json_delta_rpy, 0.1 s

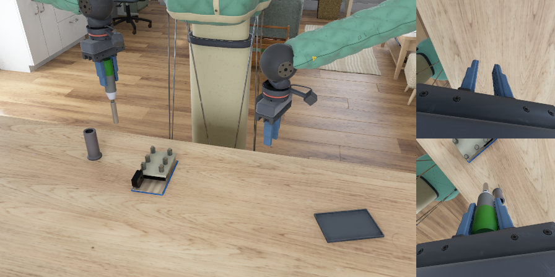R 550 -174 284, 0 1 -100, 94 -34 0, 32. L 589 295 186, 0 0 -100, 94 -34 0, 26. Base. Camera 1413 334 721, -81 -20 -55, -24 97 0

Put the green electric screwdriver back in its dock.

{"right": {"position": {"x": 2.1, "y": -21.2, "z": -1.1}, "grip": 0.00}, "left": {"position": {"x": 0.0, "y": -0.3, "z": 0.1}}}
